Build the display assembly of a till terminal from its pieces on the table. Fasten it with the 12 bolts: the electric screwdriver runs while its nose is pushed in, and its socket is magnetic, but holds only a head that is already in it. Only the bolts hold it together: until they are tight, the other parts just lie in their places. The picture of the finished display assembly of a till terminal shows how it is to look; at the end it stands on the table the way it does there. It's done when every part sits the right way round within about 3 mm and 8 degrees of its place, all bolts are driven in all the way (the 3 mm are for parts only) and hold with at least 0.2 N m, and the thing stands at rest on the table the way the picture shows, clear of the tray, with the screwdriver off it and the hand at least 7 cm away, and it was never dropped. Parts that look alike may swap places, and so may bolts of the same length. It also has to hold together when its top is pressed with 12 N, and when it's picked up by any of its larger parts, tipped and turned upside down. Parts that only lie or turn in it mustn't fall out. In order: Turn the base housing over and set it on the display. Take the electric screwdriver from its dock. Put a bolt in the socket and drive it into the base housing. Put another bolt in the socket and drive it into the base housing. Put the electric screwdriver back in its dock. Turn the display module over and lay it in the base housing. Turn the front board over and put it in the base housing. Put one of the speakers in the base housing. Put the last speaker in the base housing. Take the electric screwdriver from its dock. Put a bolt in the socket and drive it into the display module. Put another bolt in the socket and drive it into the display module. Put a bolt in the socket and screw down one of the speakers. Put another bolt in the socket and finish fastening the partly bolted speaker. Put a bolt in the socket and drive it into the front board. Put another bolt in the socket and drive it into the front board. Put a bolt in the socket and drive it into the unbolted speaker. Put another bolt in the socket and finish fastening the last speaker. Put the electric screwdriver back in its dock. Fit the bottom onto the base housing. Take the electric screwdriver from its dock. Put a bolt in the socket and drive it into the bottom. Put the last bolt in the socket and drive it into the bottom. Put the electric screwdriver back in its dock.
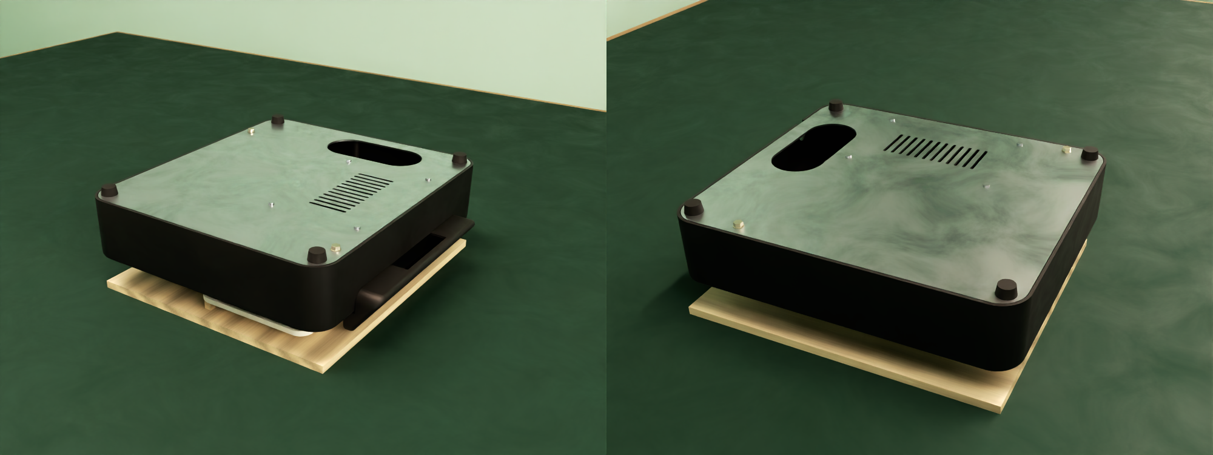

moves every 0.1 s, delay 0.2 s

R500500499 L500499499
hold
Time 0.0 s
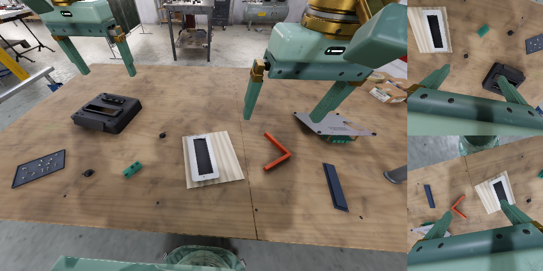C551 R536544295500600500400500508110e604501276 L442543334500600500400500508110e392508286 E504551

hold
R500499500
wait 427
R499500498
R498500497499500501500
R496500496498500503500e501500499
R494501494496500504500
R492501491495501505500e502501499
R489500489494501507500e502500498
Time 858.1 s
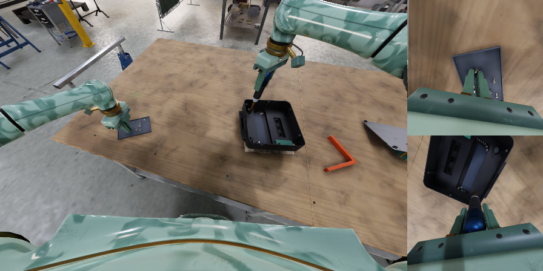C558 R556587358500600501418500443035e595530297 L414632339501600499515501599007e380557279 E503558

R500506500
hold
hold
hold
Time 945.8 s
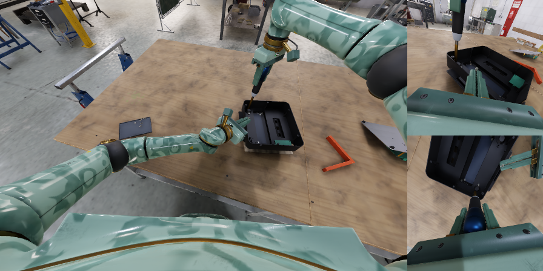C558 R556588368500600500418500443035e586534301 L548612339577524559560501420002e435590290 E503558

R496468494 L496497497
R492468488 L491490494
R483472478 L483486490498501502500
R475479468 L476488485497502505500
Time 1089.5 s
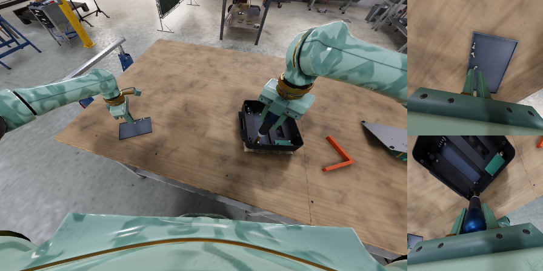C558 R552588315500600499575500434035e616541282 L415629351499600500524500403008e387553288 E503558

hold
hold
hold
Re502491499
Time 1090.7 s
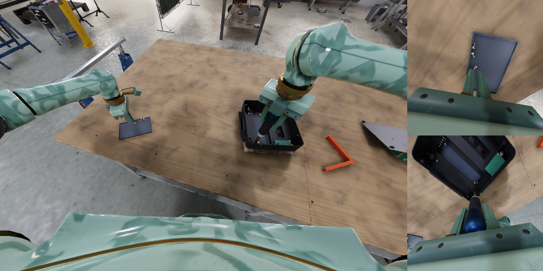C558 R552589315500600500575500434035e617538282 L415629351499600500524500403008e386553288 E503558

hold
hold
hold
hold
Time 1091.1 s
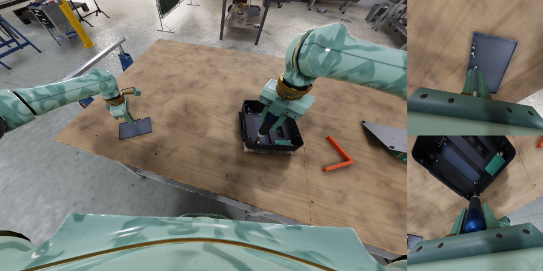C558 R552589315500600500575500434035e616538282 L415629351499600500524500403008e386553288 E503558

hold
hold
R501505500
hold
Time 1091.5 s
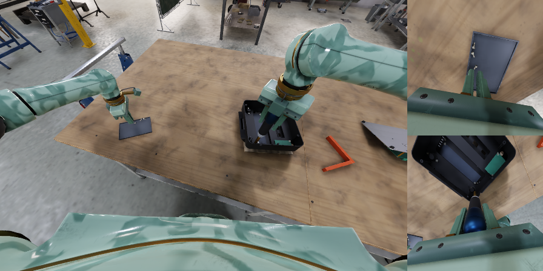C558 R552589315500600500575500434035e616538282 L415629351499600500524500403008e386553288 E503558

hold
R500504499
hold
R500505499
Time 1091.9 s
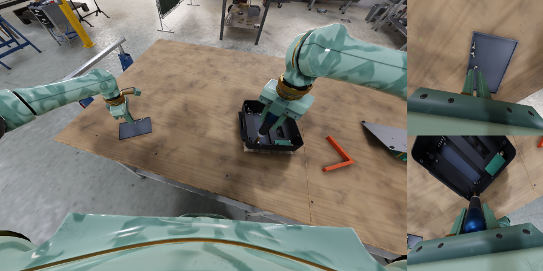C558 R552589315500600499575500434035e617539282 L415629351499600500524500403008e387553288 E503558

hold
hold
hold
hold
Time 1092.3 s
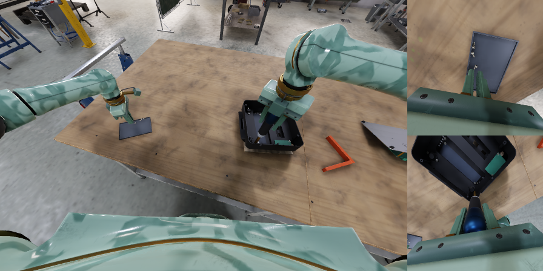C558 R552589315500600500576500435035e617539282 L415629351499600500524500403008e387553288 E503558

hold
hold
hold
hold
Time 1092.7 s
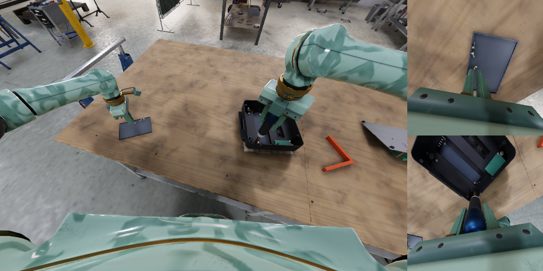C558 R552589315500600499575500434035e617538282 L415629351499600500524500403008e387553288 E503558

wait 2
L500500500
L500502500
L499505500
L499506500
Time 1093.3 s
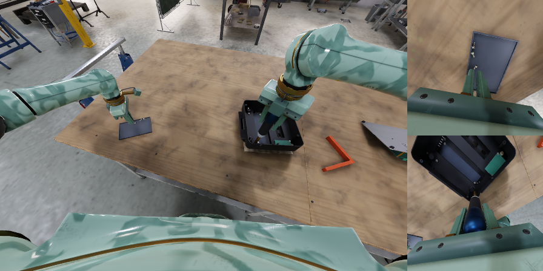C558 R552589315500600499575500434035e617538282 L415629351499600500524500403008e387553288 E503558

L500505499
L501505499
L501505500
L500505501
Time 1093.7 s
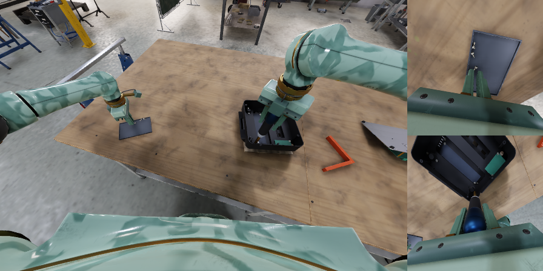C558 R552589315500600499575500434035e617538282 L415632351499600500524500403008e387554288 E503558

L500505500
hold
hold
hold
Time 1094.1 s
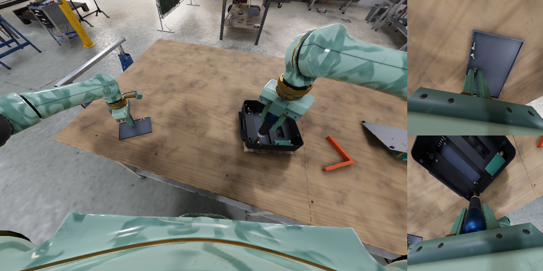C558 R552589315500600499575500434035e617538282 L415634351499600500524500403008e387555288 E503558

hold
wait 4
L500500500500500500497
hold
L500500500500500500503
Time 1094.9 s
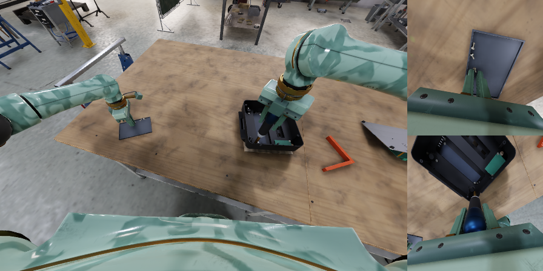C558 R552589315500600499575500434035e617538282 L415634351499600500524500403008e387555288 E503558

hold
hold
hold
hold
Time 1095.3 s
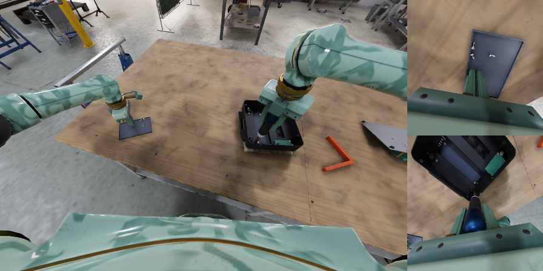C558 R552589315500600499575500434035e617538282 L415634351499600500524500403003e387555288 E503558

hold
hold
hold
hold
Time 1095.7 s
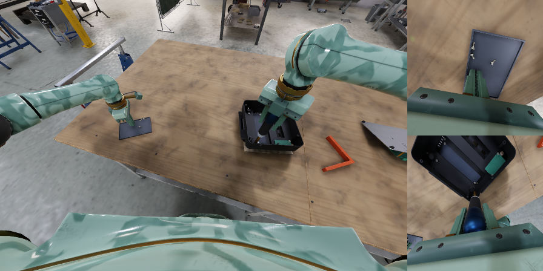C558 R552589315500600499575500434035e617538282 L415634351499600500524500403003e387555288 E503558

hold
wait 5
L501500500500500500495
hold
hold
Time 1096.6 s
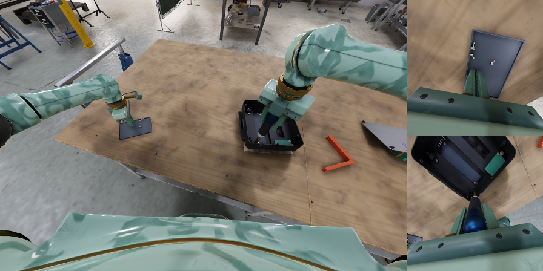C558 R552589315500600499575500434035e617538282 L415634351499600500524500403003e387555288 E503558

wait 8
L500500501500500500514
L500500501500500500509
L500500500
hold
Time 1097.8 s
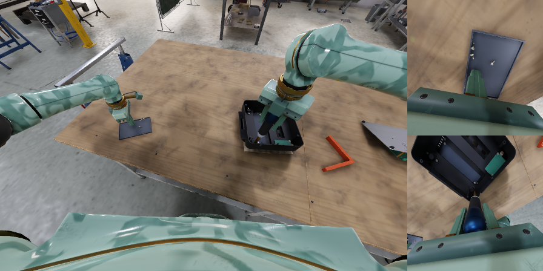C558 R552589315500600499575500434035e617538282 L415634351499600500524500403008e387555288 E503558

hold
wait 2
L500498500
L500495500
L500492500
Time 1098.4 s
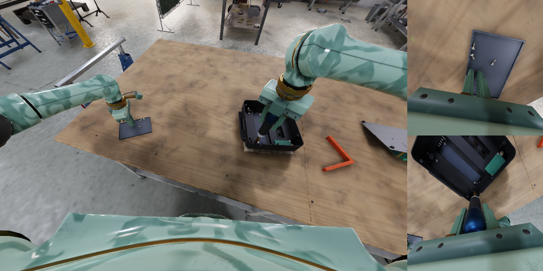C558 R552589315500600499575500434035e617538282 L415634351499600500524500403008e387555288 E503558

L500491500
L500491500
L501493500
L501496500
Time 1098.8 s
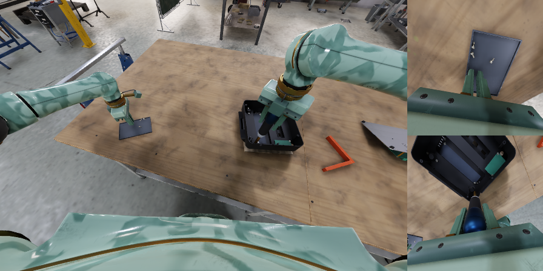C558 R552589315500600499575500434035e617538282 L415631351499600500524500403008e387554288 E503558

hold
hold
hold
hold
hold
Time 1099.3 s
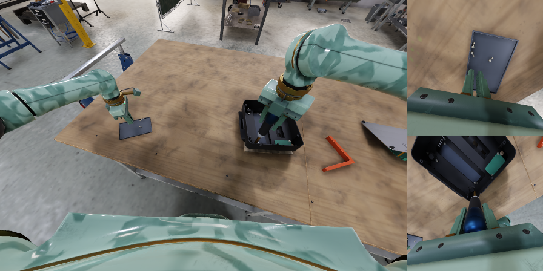C558 R552589315500600499575500434035e617538282 L415629351499600500524500403008e386553288 E503558

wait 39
L500500500500500500505
L500500502502499501500
L501501505504499501500
L502501507506498501497
L502501508506498502500
L501501508506498502500
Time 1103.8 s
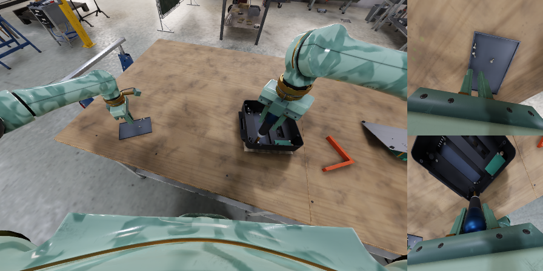C558 R552589315500600499575500434035e617538282 L415629352498600503525503403013e386553288 E503558

L501501507507498502500
L501501507507498502500
L501502505505499501500
L501504502
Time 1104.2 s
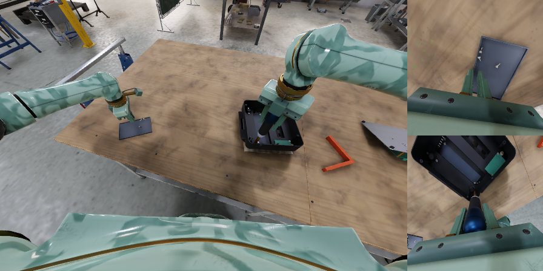C558 R552589315500600499575500434035e617538282 L415630355495599512528513405010e386554287 E503558

L500506500
L501506500
L500505500
L500503500
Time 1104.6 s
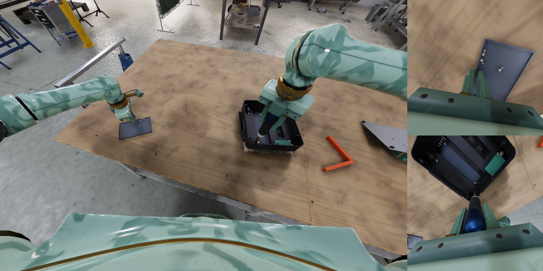C558 R552589315500600499575500434035e617538282 L416632356494599516529517406010e386555287 E503558

hold
hold
hold
hold
hold
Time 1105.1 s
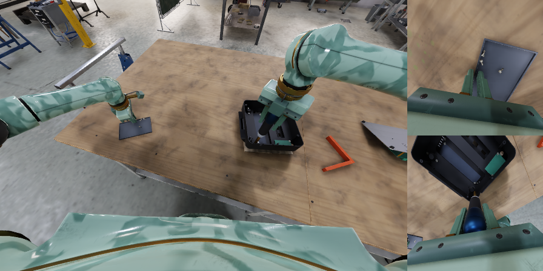C558 R552589315500600499575500434035e617538282 L416633356494599516529517406010e386555287 E503558

hold
hold
L500500500500500500497
hold
hold
L500500500500500500497
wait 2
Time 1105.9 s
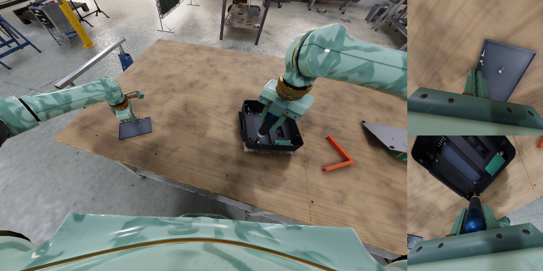C558 R552589315500600499575500434035e617538282 L416633356494598516529517406004e386555287 E503558

hold
hold
L500500500
hold
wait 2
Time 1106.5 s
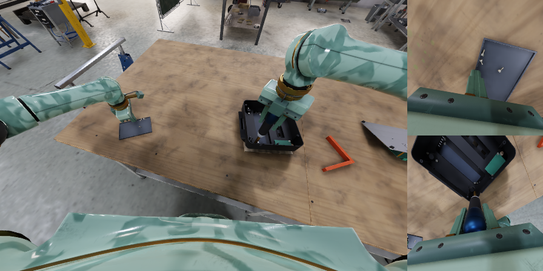C558 R552589315500600500575500434035e617539282 L416633356494599516529517406000e386555287 E503558

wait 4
L500500501500500500514
L500500501500500500510
hold
hold
hold
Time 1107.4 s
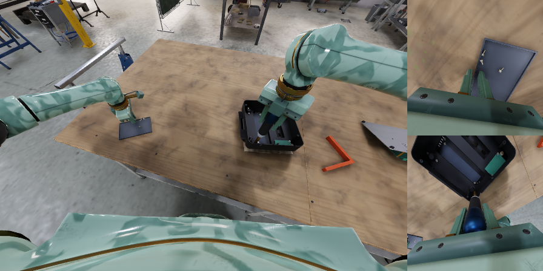C558 R552589315500600499575500434035e617538282 L415633356494599516529517406010e386555287 E503558

hold
L500499500
L499497500498500500503
L499494500496500499500
L498493500494500498500
L497492499491500497496
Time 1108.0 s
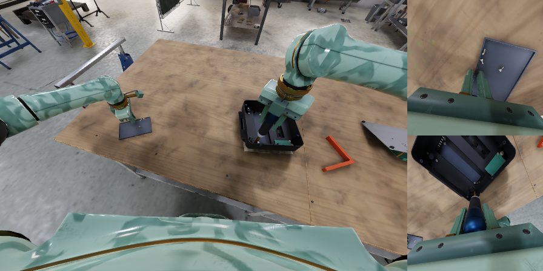C558 R552589315500600500575500434035e617538282 L415632356495599515529515405013e386555287 E503558

L497493499490500497500
L498495499492500497500
L498498499495500498500
L499499500
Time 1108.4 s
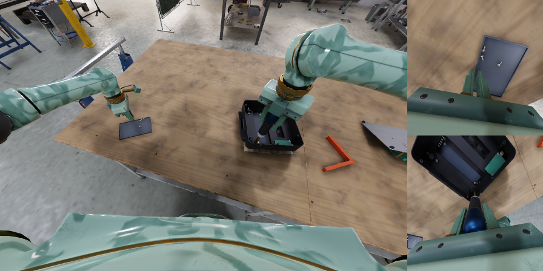C558 R552589315500600499575500434035e617538282 L414629356499600502529503404008e388554289 E503558

hold
hold
hold
hold
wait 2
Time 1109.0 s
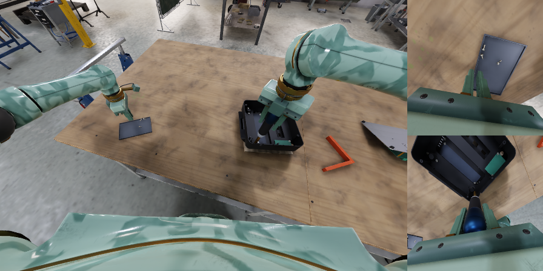C558 R552589315500600499575500434035e617538282 L414629355500600500529500404008e389554291 E503558

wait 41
L500498500
L500493500
L500484499
L500472496
L501462493
L502455491
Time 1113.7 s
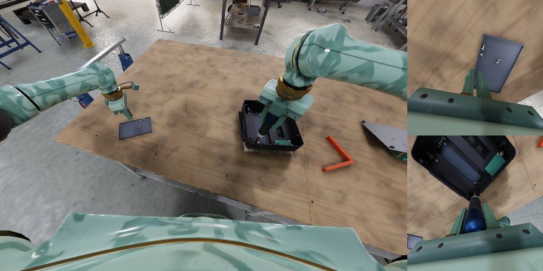C558 R552589315500600499575500434035e617538282 L414626355500600500529500404008e388552290 E503558

L503451488
L504450485e488464491
L504453483e491450491
L503456484e495448491
